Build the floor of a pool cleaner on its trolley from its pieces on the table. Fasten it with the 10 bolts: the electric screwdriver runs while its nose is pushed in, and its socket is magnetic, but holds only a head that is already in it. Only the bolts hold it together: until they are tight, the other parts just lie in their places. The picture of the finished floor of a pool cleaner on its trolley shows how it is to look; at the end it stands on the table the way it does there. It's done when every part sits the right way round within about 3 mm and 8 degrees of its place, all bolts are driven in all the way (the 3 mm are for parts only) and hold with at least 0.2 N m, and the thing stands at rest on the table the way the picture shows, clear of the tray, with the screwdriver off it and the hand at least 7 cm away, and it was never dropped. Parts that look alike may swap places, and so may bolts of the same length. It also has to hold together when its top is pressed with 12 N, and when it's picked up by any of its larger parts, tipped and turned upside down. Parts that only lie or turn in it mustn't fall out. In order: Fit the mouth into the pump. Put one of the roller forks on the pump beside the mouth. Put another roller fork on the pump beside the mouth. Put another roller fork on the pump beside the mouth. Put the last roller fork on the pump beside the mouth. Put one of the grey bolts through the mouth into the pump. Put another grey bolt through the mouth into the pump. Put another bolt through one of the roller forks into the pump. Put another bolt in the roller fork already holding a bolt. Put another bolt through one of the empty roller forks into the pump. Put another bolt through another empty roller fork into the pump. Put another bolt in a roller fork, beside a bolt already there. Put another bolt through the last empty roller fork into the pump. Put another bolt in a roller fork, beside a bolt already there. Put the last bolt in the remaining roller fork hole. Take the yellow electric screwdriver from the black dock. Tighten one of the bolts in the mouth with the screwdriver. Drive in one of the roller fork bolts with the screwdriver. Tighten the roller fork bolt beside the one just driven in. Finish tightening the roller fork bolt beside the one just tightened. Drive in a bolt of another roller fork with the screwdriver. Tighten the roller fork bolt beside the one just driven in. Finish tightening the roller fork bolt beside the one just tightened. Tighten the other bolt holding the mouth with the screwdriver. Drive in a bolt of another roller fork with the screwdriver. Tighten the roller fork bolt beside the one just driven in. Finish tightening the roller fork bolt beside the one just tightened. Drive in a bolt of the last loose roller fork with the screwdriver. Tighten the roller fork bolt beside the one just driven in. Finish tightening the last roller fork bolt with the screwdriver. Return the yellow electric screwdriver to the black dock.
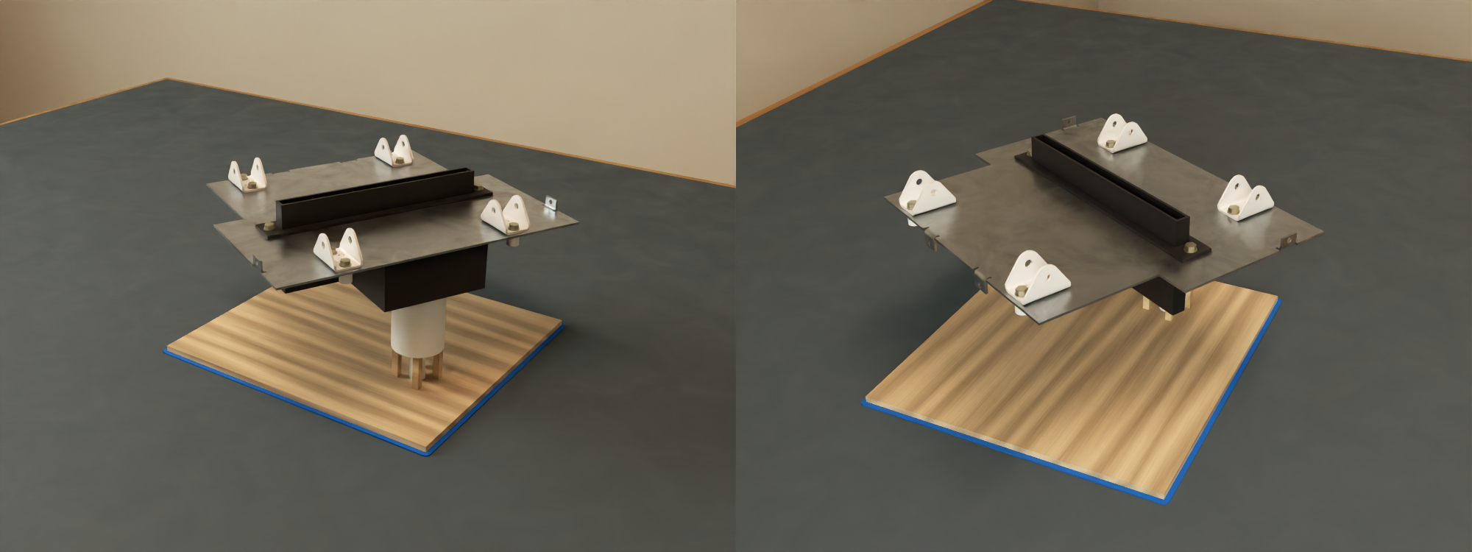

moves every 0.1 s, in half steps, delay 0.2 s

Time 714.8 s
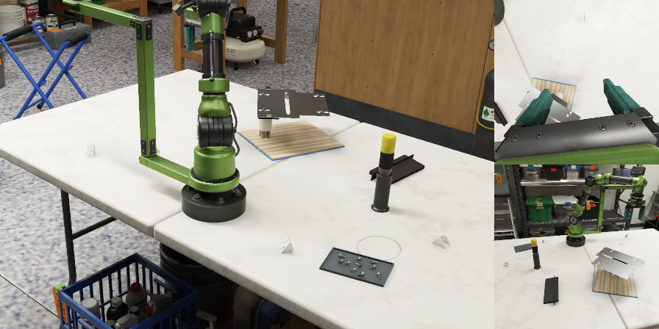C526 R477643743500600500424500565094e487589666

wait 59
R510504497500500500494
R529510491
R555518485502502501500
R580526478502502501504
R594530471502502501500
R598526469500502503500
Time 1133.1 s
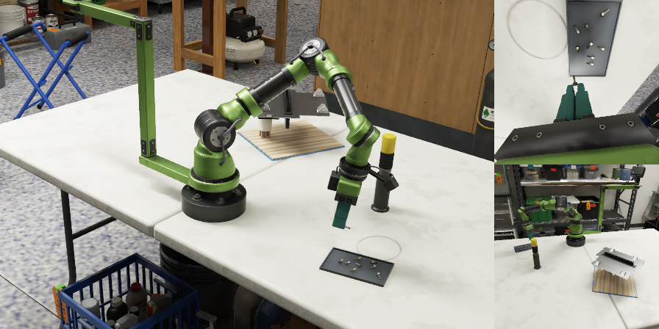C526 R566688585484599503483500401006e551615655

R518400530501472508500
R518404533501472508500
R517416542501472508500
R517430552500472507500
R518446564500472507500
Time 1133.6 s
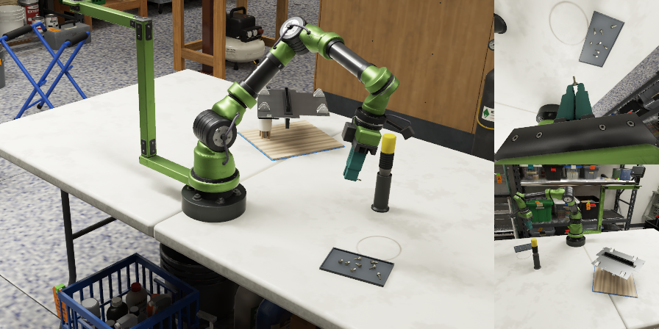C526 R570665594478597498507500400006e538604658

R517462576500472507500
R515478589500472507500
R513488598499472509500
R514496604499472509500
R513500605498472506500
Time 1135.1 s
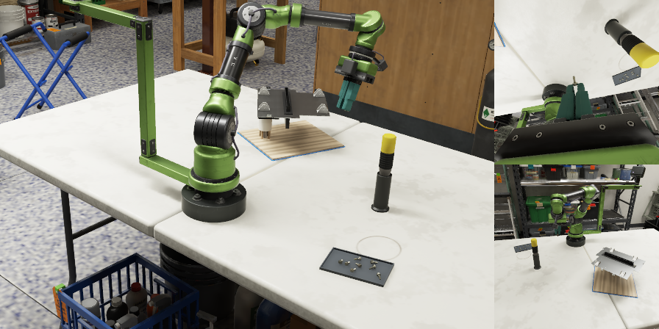C526 R572655669473591468576500435006e510603684

R457500595494474505500
R455500593494472505500
R456500592495472504500
R456502592495472504500
R459508591495472504500
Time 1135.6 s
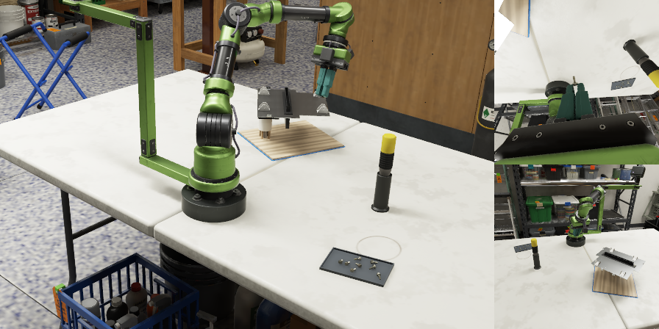C526 R559655697480588456591500459006e499604689

R460514590493472503500
R463524586493474503500
R466534586493474503500
R468540583494472501500
R467546580494472501500
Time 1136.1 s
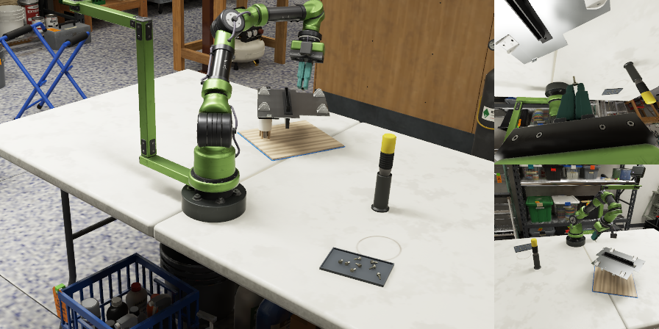C526 R549660718490584447598500481006e496612697

R473548565494478501500
R484546543497486500500
R494536523500494500500
R499524509e492518511
R502512501
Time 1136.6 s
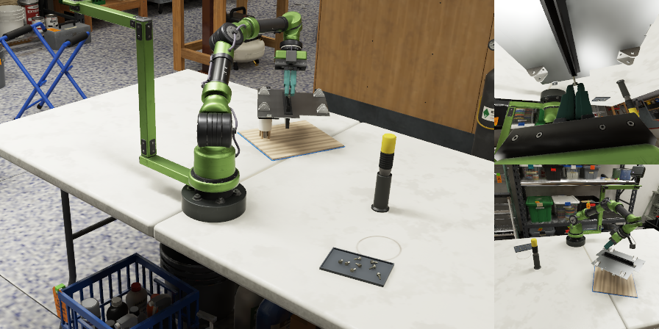C526 R543672732499582443600500498006e495622704

R500504500
hold
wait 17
R500502500
R500506497502498501500
R500510497503496500500
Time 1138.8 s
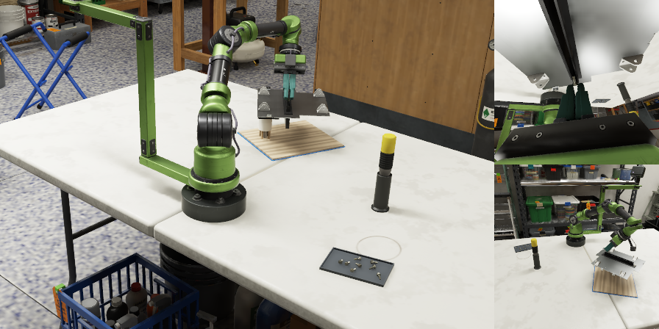C526 R543673733499582443600500498006e494624705

R501510498
R500508500
R500504500
R500502500500500500514
R500500500500500500507
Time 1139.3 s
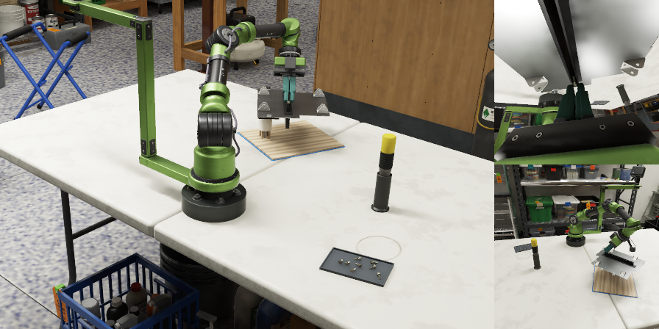C526 R543675732500583444600500499006e493624705

hold
hold
hold
hold
R500500500502500501500
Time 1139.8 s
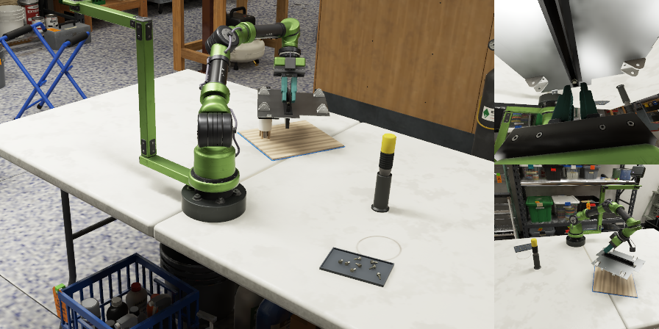C526 R543675732500583444600500499013e493624705

R500496500507500500500
R500494503517500500500
R499496504527500500500
R498500503533502499500
R499500502533502499500
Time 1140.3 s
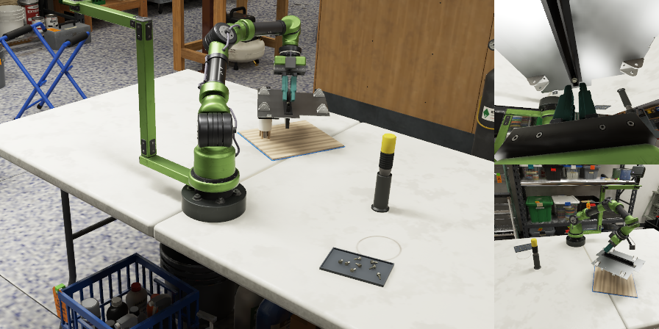C526 R543675733499589454600501500013e490620703

R500500503528500498500
R500500503518500498500
hold
hold
R500500500500500500500
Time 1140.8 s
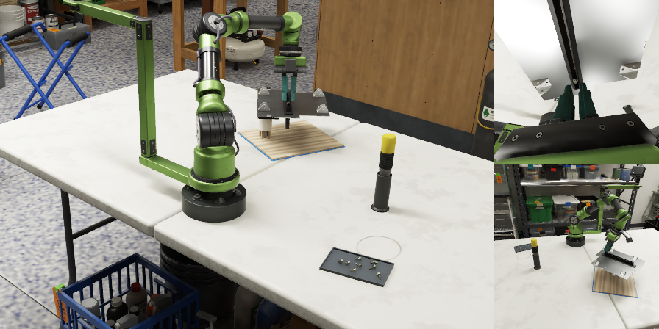C526 R543675733500596474600500499013e484613698

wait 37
R500500500500504500500
R498500499500514500500
R498502499500522500500
R497502500500526500500
R497502500500528500500
R497502500500526500500
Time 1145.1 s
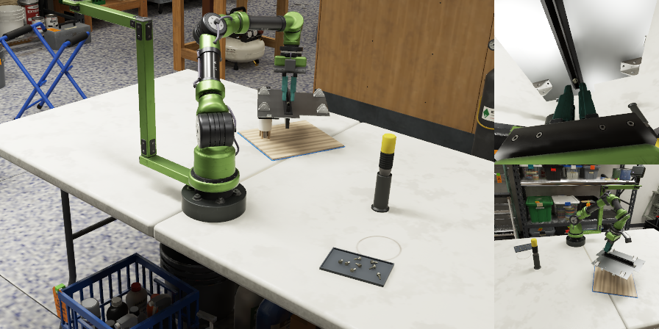C526 R543675733496596474599500485013e485614699

R498504499500520500500
R498506499500512500500
R498508499
hold
hold
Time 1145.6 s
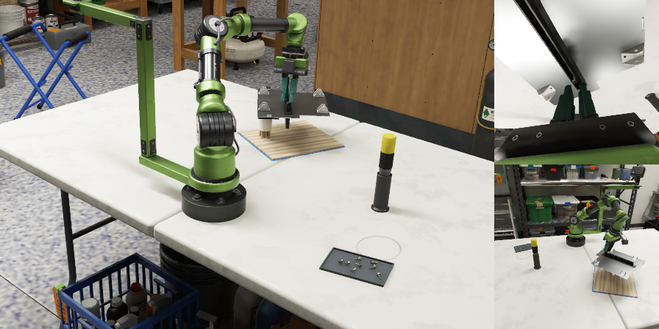C526 R542676733492596475595500469013e485616700

hold
hold
hold
hold
R500500500500500500486
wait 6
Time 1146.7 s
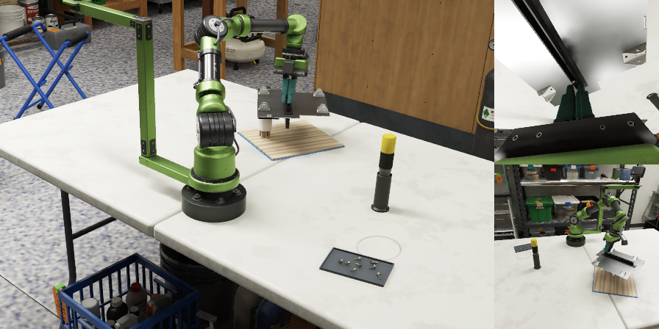C526 R542677733492596475595500470006e485616700

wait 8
R500494500
R500480500
R499468494502506501500
R498466479503520500500
R496478468501532498500
R495500469501534498500
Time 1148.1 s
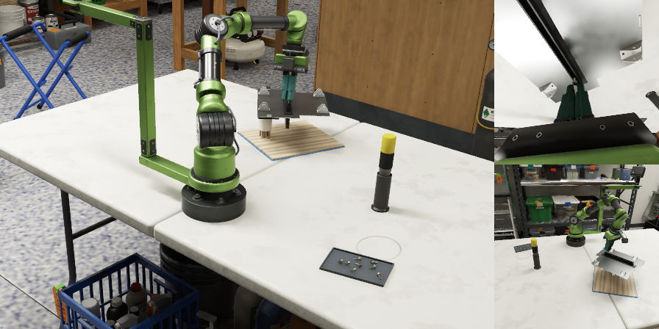C526 R542671731491597476593500464006e485613698

R496520475501528498500
R498530486500516500500
R501530496
R501524498
R501516498
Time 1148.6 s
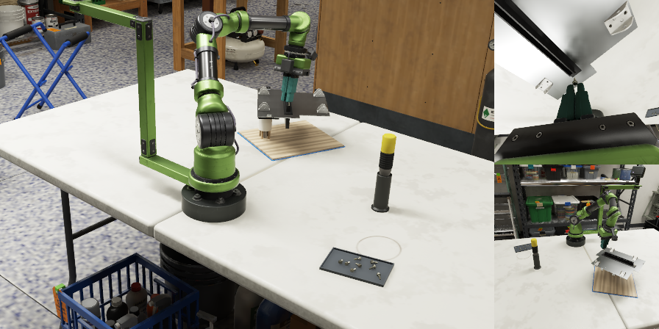C526 R541675726487597479584500446006e482614698

R500508500
hold
hold
hold
R500500500
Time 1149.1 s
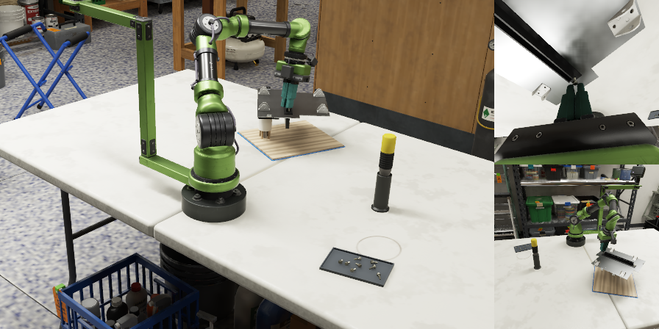C526 R541677726487597479584500446006e482615698

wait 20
R498502499503498500500
R498506499504498501500
hold
hold
hold
hold
hold
hold
hold
R500502500
R500508500
R500512500
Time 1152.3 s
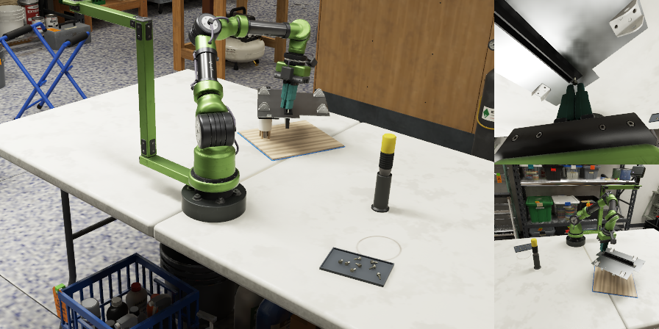C526 R541678725487597481585501447006e481614698

hold
hold
hold
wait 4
R500500500500500500514
R500500500500500500504
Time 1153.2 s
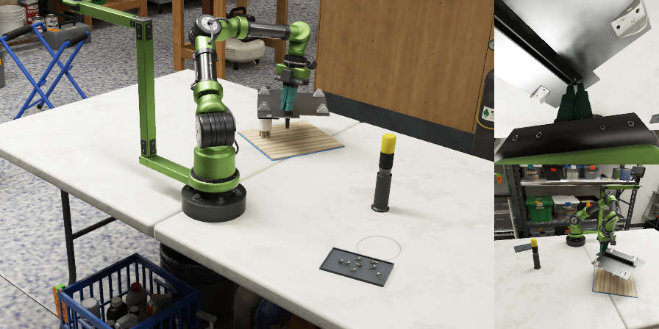C526 R541680725487597481584501447006e481615699

hold
hold
hold
hold
hold
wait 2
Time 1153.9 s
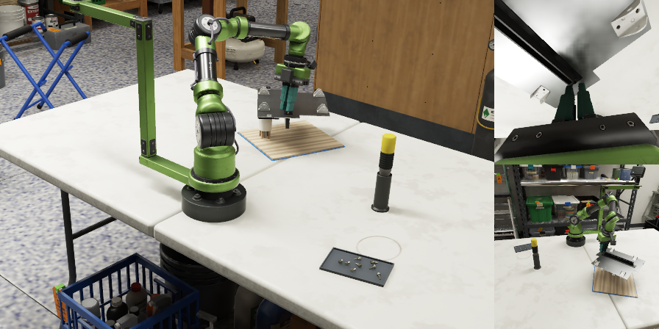C526 R541680725487597481584501447010e481615699

hold
hold
hold
hold
hold
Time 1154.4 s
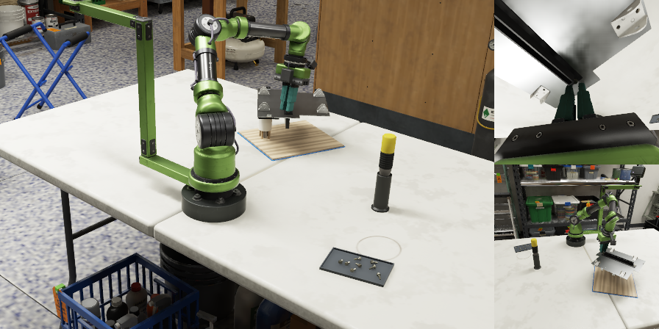C526 R541680725487597481584501447010e481615699

hold
hold
hold
hold
hold
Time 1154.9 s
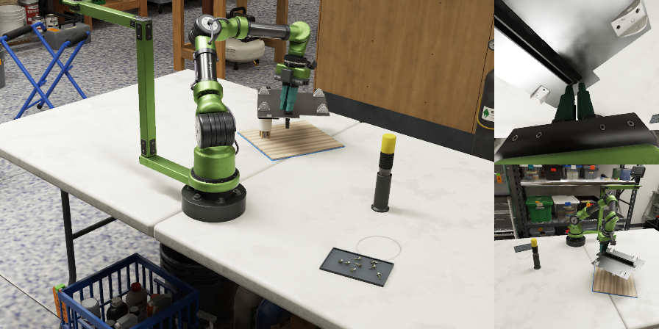C526 R541680725487597481584501447010e481615699

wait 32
R500498497
R497482490
R496466478500500500503
R506464450
R521468422500502500500
R530478406501504498500e501468471
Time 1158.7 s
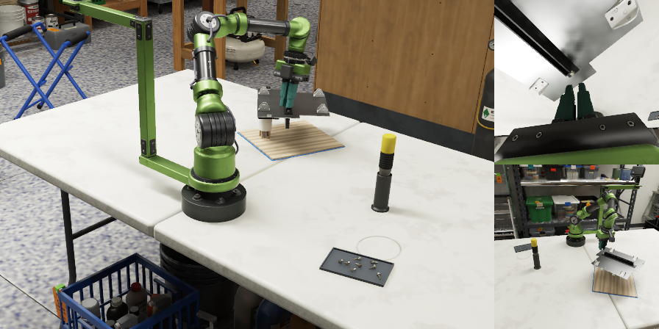C526 R541674720487597481584501446010e480610695

R532488400
R532500400500502500500
R532510400500502500500
R532520400501504498500
R533526398
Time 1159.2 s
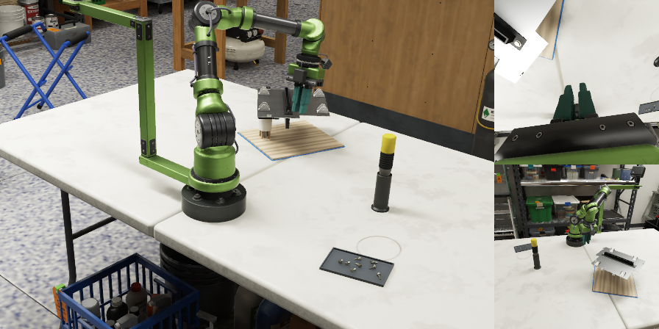C526 R550672694487598483583501444013e483603687

R533526398501502498500
R533526398500504497500
R532528400
R532528400501502498500
R531528399501502498500
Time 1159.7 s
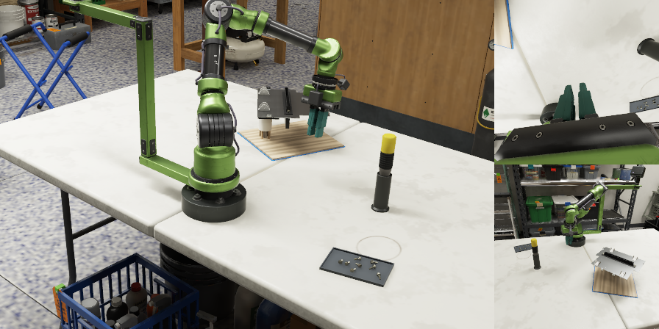C526 R560680664488598484581501442013e493600685

R527524397501504498500
R520518396
R516512396500502497500
R508508395500502497500
R502504394501504498500
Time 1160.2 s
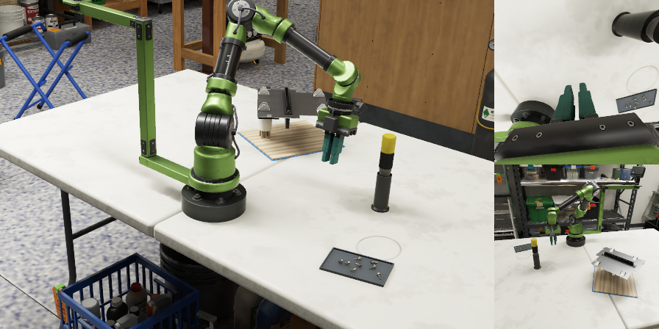C526 R566685639488598486580501440013e509598678

R496502392
R493502389500502497500
R493502389500502497500
R493502389500504497500
R492510394
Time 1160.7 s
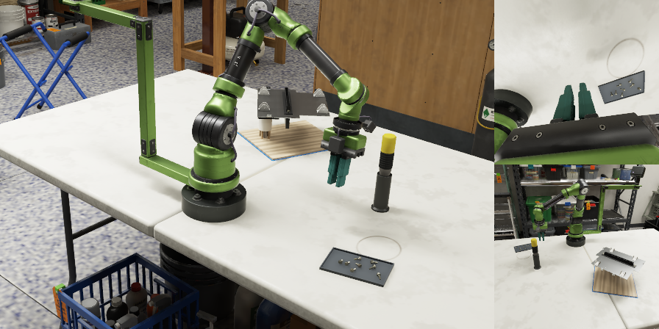C526 R566686607489599488578501437013e521596665

R493522399500502500500
R494538405501504498500
R494550409
R494560415500502497500
R494564422500502497500
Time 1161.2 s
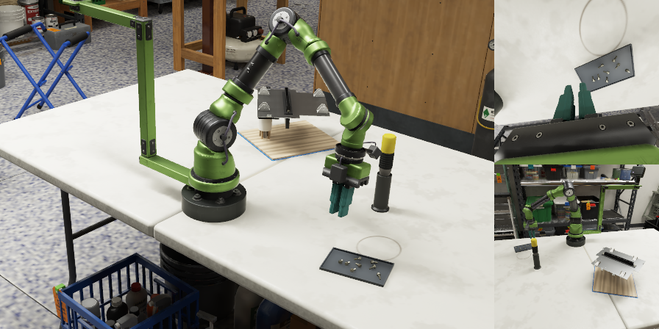C526 R564695581490599490576501435013e537600649

R495564442
R498560464500502500500
R502542484
R502524494
R500510500
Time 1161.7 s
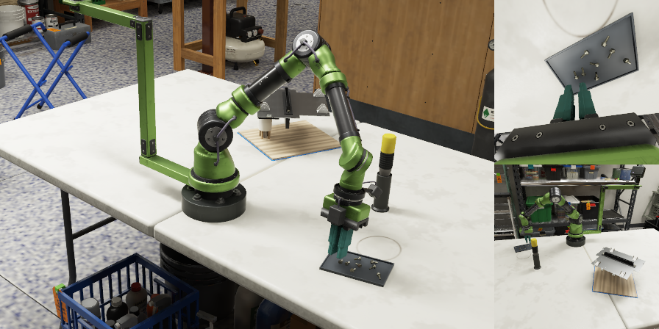C526 R563709570490599490575501434013e548609636

hold
hold
hold
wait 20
R500506500498500499500
R501512498
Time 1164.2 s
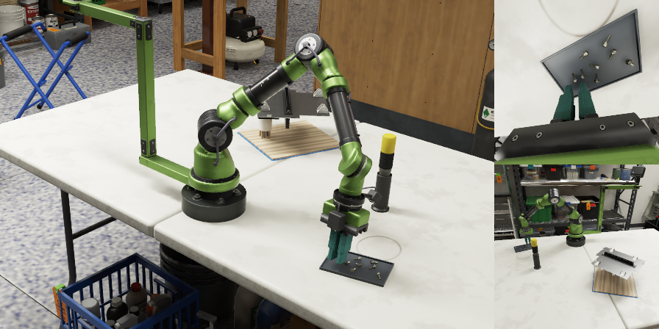C526 R563711570490599490575501434013e549610636

R503516500498498499500
R501514498
R500510500
hold
hold
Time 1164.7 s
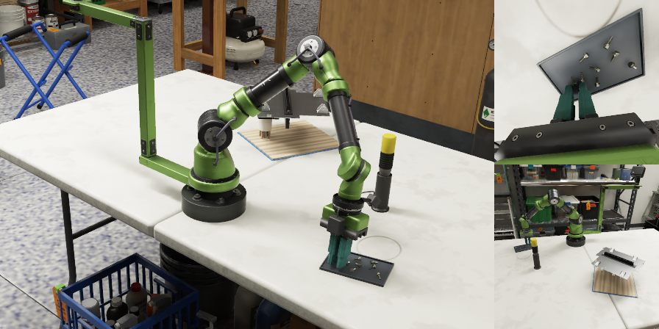C526 R564714569491599489576500435013e550611636

R500500500500500500487
hold
hold
hold
hold
hold
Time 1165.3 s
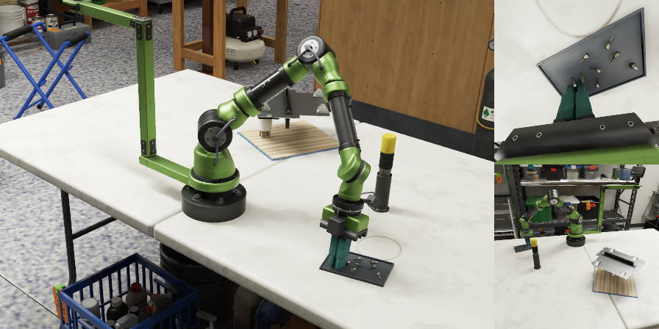C526 R564714569491599489576500435006e550611636

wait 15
R500488500
R500470500
R503452512499498502500
R504436532498496503500
R504428552497494505500
R503428564494490505500
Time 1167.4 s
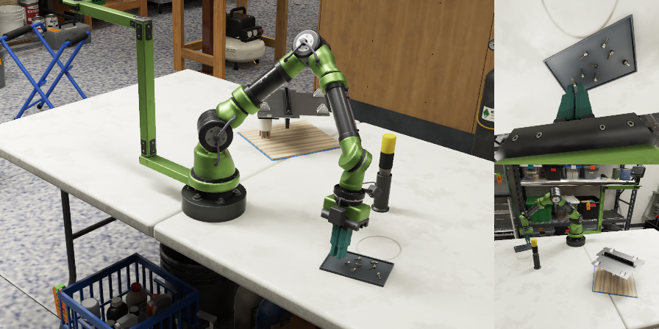C526 R564704572490599487577499436006e545606641

R504434574494488505500
R505442580495490507500
R505452582495490507500
R506464588494490505500
R506478595494490505500
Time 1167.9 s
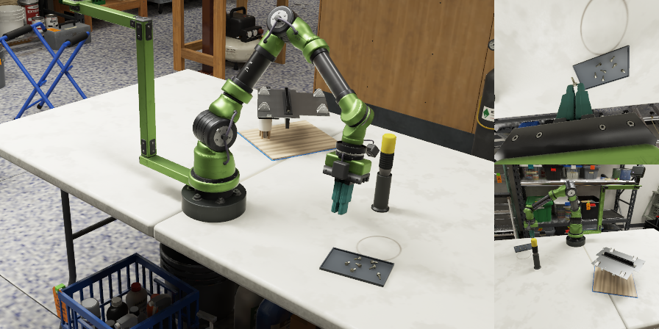C526 R565687592488597481583499444006e529597658

R507490601494490505500
R506496602494490505500
R506498602494490505500
R507498603494488505500
R506498605494488505500
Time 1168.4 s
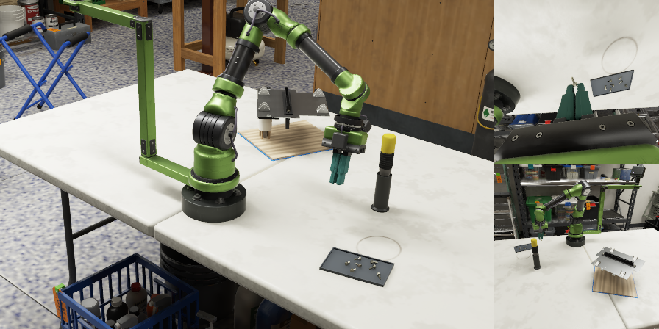C526 R566684621486595472588499453006e515598674

R503494603495490504500
R498492602495490504500
R491488602495488504500
R485482600494488505500
R479478598492490504500
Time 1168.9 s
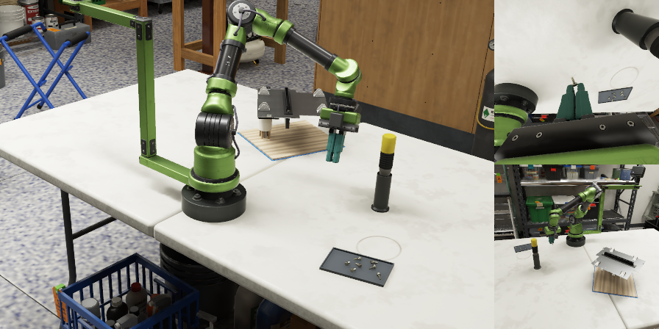C526 R565681649486593465593499463006e503602685

R477476597493490503500
R475474597493490503500
R475472597495490504500
R475474597492490504500
R474474595492490504500
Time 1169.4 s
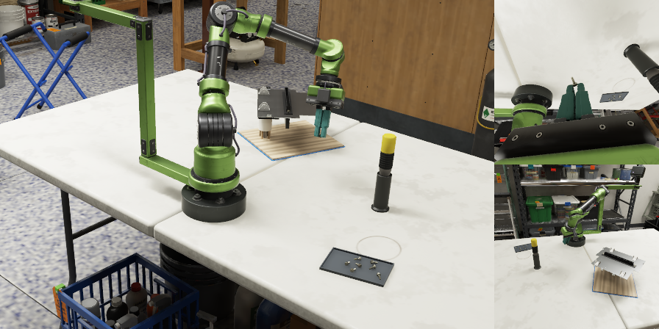C526 R559675672488590458596499471006e491605690

R474472595493490503500
R476472596493488503500
R476474596493488503500
R476476596493490503500
R477484597493490503500
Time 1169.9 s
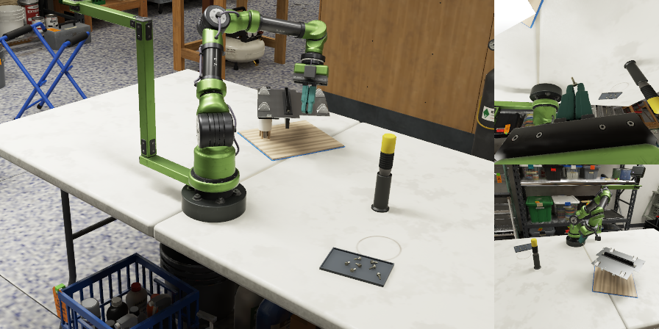C526 R551667701491586450598500483006e487609694

R476494596492490501500
R476506596492490501500
R475514593493490503500
R480524579496490502500
R486532557497492500500
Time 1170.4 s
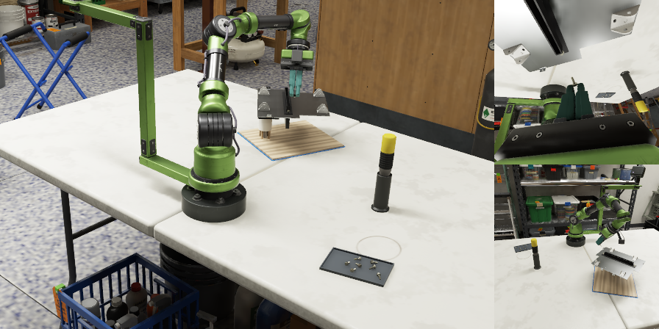C526 R545667724495582443600500491006e493618702

R494532533
R499524512
R502514501500500500500
R500506500
R500502500
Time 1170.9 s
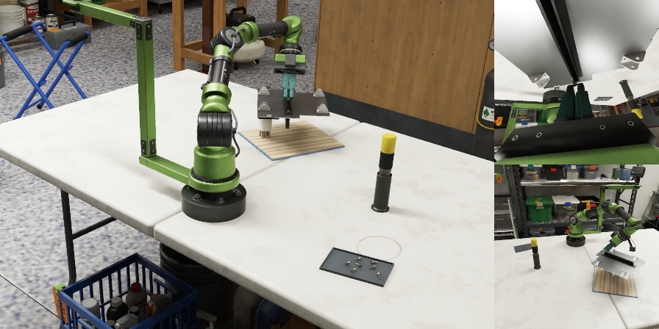C526 R543673732496581442600500494006e495625706

hold
hold
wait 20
R500502500508508499500
R497506500518516498500
R496508499525520496500
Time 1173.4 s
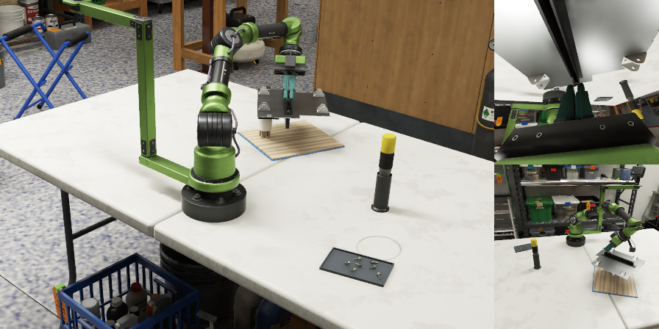C526 R543674732496582443600500492006e495625705

R497508500526520494500e465488494
R500506500526520494500
R500506500525520493500
R500506500519516494500
R500508500512510497500
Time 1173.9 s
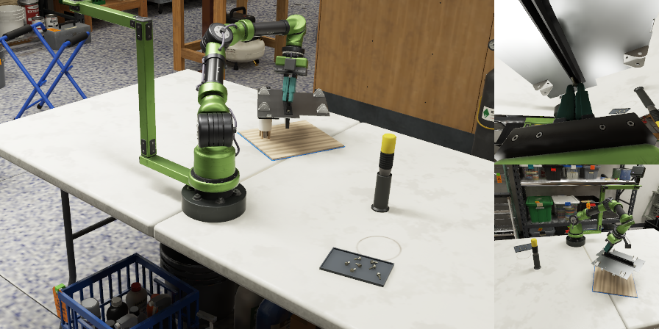C526 R542676732491593466597500474006e486621703

hold
R499502502501502498515
R500500500500500500508
hold
hold
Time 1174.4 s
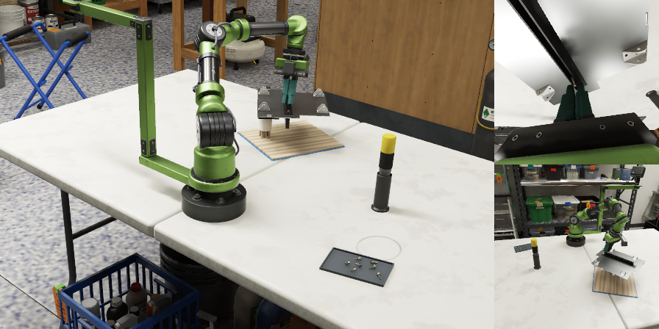C526 R542677732491595472595499469006e484621703

R500500500500498500500
R502496501501488498500
R502492504503478500500
R502490504504468501500
R504492505506462499500
